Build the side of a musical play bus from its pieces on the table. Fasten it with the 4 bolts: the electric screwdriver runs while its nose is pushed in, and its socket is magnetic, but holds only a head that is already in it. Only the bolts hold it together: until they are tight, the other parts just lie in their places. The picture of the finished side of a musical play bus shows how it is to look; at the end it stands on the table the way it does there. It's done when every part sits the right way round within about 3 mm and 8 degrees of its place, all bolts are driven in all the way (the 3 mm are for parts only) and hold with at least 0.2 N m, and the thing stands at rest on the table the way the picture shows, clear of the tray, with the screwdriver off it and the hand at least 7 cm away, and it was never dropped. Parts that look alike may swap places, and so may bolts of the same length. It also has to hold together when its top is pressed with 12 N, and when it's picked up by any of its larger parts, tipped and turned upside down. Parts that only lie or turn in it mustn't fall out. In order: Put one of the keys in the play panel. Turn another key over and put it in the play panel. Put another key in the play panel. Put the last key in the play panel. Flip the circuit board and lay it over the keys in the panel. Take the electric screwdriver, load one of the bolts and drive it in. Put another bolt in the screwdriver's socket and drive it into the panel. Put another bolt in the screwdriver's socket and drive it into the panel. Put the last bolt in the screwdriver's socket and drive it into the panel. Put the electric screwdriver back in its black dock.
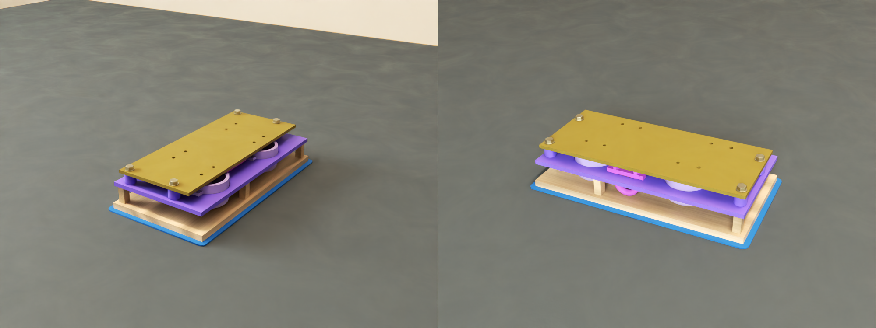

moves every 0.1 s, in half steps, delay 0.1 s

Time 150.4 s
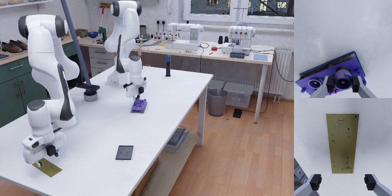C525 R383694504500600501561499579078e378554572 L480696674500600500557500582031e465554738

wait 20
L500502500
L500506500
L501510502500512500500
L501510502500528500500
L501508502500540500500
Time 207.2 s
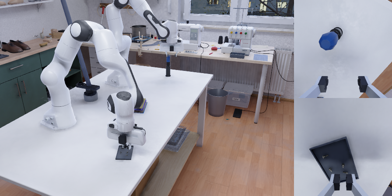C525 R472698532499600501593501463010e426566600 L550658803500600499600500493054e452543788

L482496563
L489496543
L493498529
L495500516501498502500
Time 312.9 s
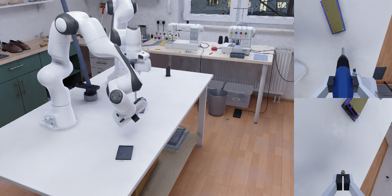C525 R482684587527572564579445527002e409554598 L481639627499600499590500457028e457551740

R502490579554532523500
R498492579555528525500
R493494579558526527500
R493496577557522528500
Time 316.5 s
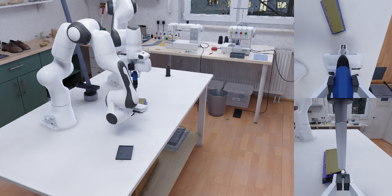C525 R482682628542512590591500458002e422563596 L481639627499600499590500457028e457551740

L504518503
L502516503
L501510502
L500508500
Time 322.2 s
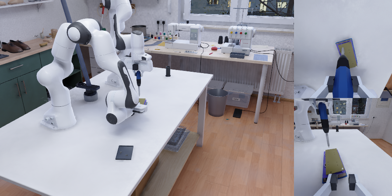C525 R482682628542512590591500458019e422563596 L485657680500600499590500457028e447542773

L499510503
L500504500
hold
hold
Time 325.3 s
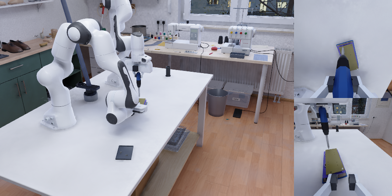C525 R482682628542512590591500458019e422563596 L484659681500600499590500457028e447542772

hold
hold
hold
hold
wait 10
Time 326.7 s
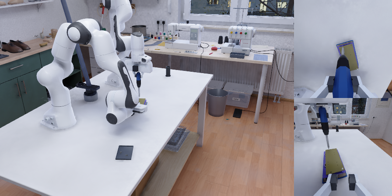C525 R482682628542512590591500458019e422563596 L484659681500600499590500457028e447542772

hold
L500500500
L497502499
L497504499
L497506499
L498506501
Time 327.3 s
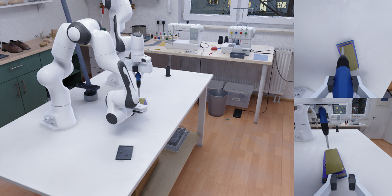C525 R482682628542512590591500458019e422563596 L484660681500600499590500457028e447542771

L500504500
L502504499
L502506499
L501508502
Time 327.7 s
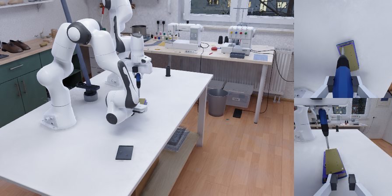C525 R482682628542512590591500458019e422563596 L484661681500600499590500457028e448542770

hold
L499508503
hold
hold
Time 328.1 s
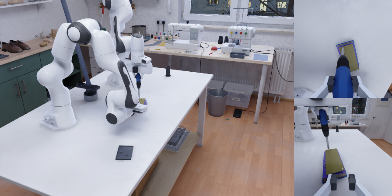C525 R482682628542512590591500458019e422563596 L484661681500600499590500457028e448542770

hold
L501506502
hold
hold
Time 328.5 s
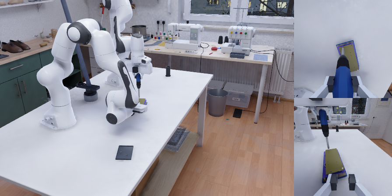C525 R482682628542512590591500458019e422563596 L484661681500600499590500457028e448542770

hold
hold
hold
hold
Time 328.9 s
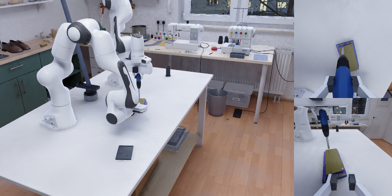C525 R482682628542512590591500458019e422563596 L484661681500600498590499457028e448542770

hold
L499504503
L497500504
L497498502
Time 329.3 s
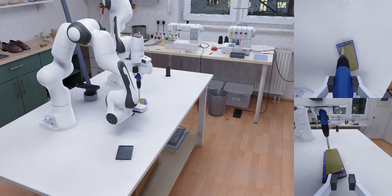C525 R482682628542512590591500458019e422563596 L484661681500600498590499457028e448542770

L497498502
L498496501
L500492500
hold
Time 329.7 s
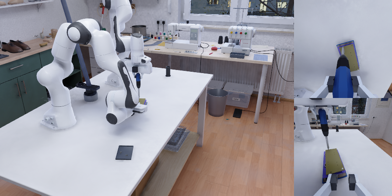C525 R482682628542512590591500458019e422563596 L484661681500600499590500457028e448542771

hold
hold
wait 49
L499500498
L499502498
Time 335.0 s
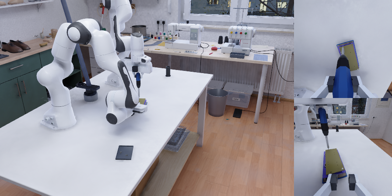C525 R482682628542512590591500458019e422563596 L484660681500600499590500457028e447542771

L497504499
hold
L500502500
L503502498
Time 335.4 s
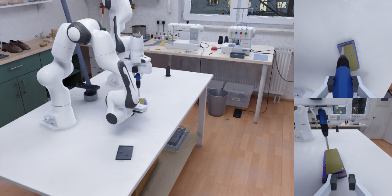C525 R482682628542512590591500458019e422563596 L483661681500600499590500457028e448542771

L504504500
L503504501
L501504502
hold
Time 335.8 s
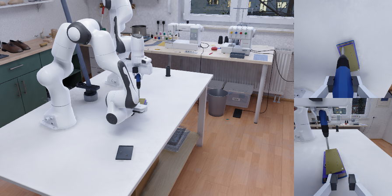C525 R482682628542512590591500458019e422563596 L484662681499600499590501457028e448542770

L502502499
hold
hold
hold
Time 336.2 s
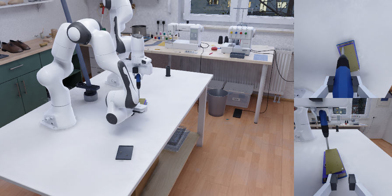C525 R482682628542512590591500458019e422563596 L484662680499600499590501457028e448542769

hold
hold
hold
hold
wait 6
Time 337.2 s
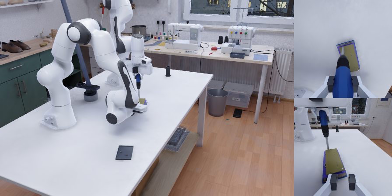C525 R482682628542512590591500458019e422563596 L484662680499600499590501457028e448542769

hold
hold
hold
hold
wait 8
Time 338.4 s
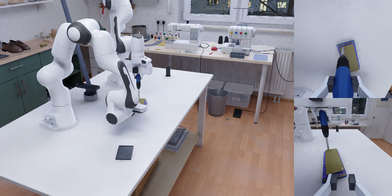C525 R482682628542512590591500458019e422563596 L484662680499600499590501457028e448542769

hold
hold
hold
hold
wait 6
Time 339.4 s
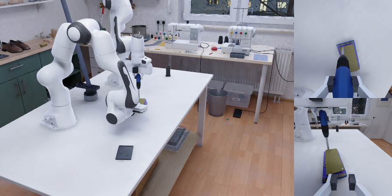C525 R482682628542512590591500458019e422563596 L484662680499600499590501457028e448542769

hold
hold
hold
hold
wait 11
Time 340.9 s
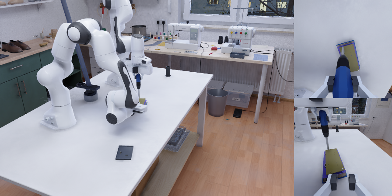C525 R482682628542512590591500458019e422563596 L484662680499600499590501457028e448542769

R499500498
R496498493 L501504502
R493494488 L501508502
R493486483 L500510500
R491474480502500499497 L500510500
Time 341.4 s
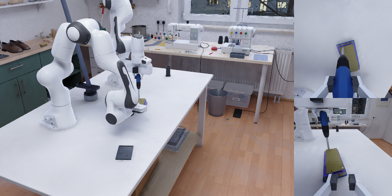C525 R481681627542512590591500458019e421563595 L484662680499600499590501457028e448542769

R492458477500500500509
R491440480500500500497
R494420485
R495410491
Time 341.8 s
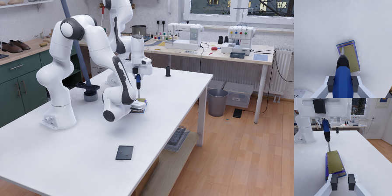C525 R479673623542512590590501457018e414557596 L484663680499600499590501457028e449542769

R498404497499498498497 L501508502
R501408497495498496500
R503418494491496489497
R504434486484492479500
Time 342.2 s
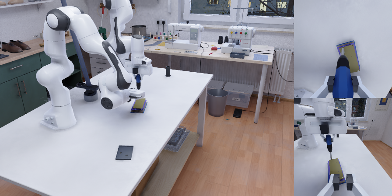C525 R479654621542513590591499458012e396547602 L484663680499600499590501457028e449542769

R505452477475488471500
R508470468469488465500
R507488464464486460500
R508498461461484455500
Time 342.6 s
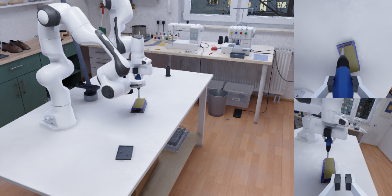C525 R480643617539520590591475466008e386544605 L484663680499600499590501457028e449542769

R510500460457482451500 L500508500
R509504458457480451500
R509504458457478451500
R506508458459476454500
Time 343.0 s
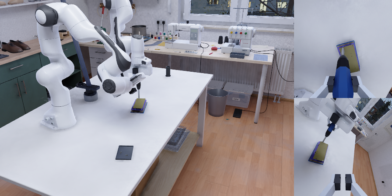C525 R481643608537533587577437491008e385544605 L484663680499600499590501457028e449542768

R506506458460474456500
R505510459461472458500
R504510457461468458500 L500506500
R503514455459466459500
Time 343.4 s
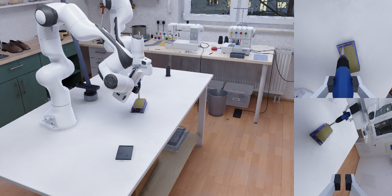C525 R483644599534546582550418526008e386544604 L484663680499600499590501457028e449542768

R503514455458466457500
R501516456459464459500
R501518456463464461500
R499524457464462465500
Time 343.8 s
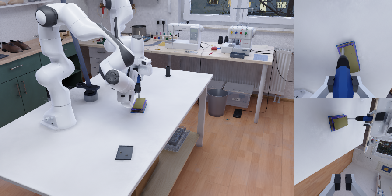C525 R483647590531560574512420559008e387544603 L484663680499600499590501457028e449542768

R498528455464458465500 L500506500
R497530454463454466500
R497536454464452468500
R497536454465452469500 L500508500
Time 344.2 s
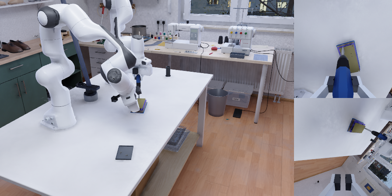C525 R482653580526571566471441575008e390545601 L484664680499600499590501457028e449542768

R495536455466454471500 L500506500
R494534456467454473500
R494538456467450473500
R494540453468446475500
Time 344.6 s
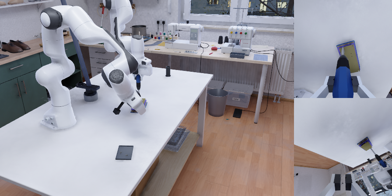C525 R482661571522580555434470569008e394547599 L484664680499600499590501457028e449542768

R492540452470444478500
R492540452470442480500
R491538455471444482500
R489540456472444483500
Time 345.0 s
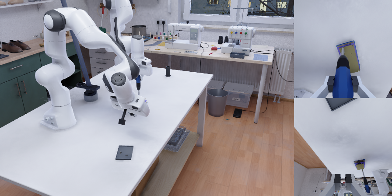C525 R480669560516588544408498539008e399549596 L484664680499600499590501457028e449542768

R487540452471442484500 L500508500
R487544452472440486500
R487542452473440488500
R484542454475440491500
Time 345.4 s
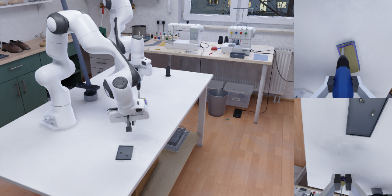C525 R478677550511594532401513495008e404552592 L484664680499600499590501457028e449542768

R482542455477440492500
R483544457479440496500
R481546453478438498500e527522483
R481544453478436498500
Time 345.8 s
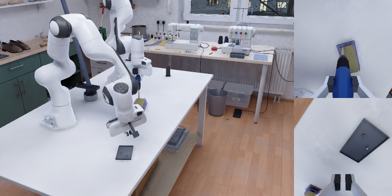C525 R474686541505598520415515449008e408556588 L484664680499600499590501457028e449542768

R482542455479440500500 L501506502
R483538461481448499500
R488530470484458500500 L501506502
R489520476488470500500e499510478
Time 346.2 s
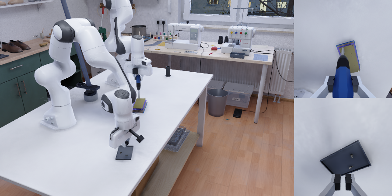C525 R471695532500600507446506416008e413561583 L484664680498600499590501457028e449542768

R494514485493480499500
R497508490496488500500
R501504497
hold
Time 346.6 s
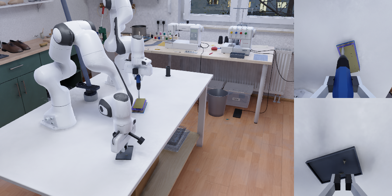C525 R469699528499600501462500408008e413563580 L484664680499600499590501457028e449542768

hold
hold
hold
hold
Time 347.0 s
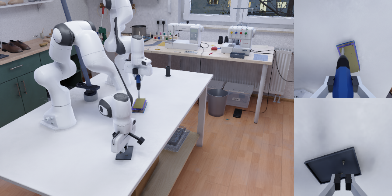C525 R469699528499600500462500408008e413563580 L484664680499600499590501457028e449542768

L500502500
L500500500
hold
hold
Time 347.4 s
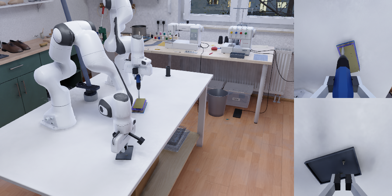C525 R469699528499600500462500408008e413563580 L484663680499600499590501457028e449542768

hold
L503508501
hold
L500508500
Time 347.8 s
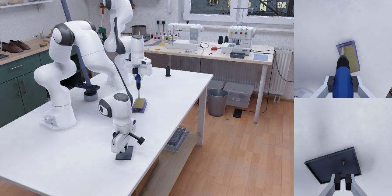C525 R469699528499600500462500408008e413563580 L484664680499600499590501457028e449542768

L500508500
hold
hold
hold
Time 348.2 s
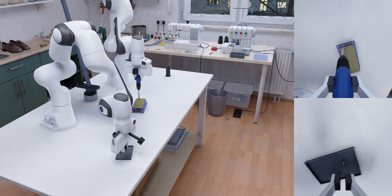C525 R469699528499600500462500408008e413563580 L484664680499600499590501457028e449542768

hold
hold
hold
hold
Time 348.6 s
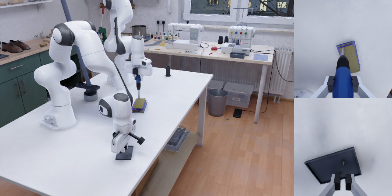C525 R469699528499600500462500408008e413563580 L484664680498600499590501457028e449542768

hold
hold
hold
hold
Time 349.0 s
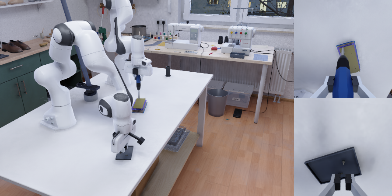C525 R469699528499600500462500408008e413563580 L484664680499600500590501457028e449542768

hold
hold
hold
hold
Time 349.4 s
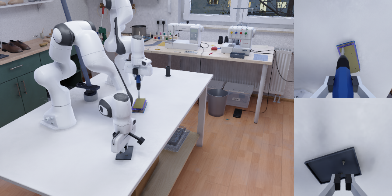C525 R469699528499600500462500408008e413563580 L484664680498600499590501457028e449542768

hold
hold
hold
hold
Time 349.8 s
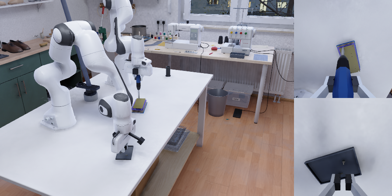C525 R469699528499600500462500408008e413563580 L484664680498600499590501457028e449542768

L500504500
L500502500
L501498502
hold
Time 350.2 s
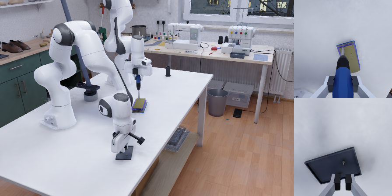C525 R469699528499600500462500408008e413563580 L484664680499600499590501457028e449542768

L500504500
L500506500
L500508500
L500510500
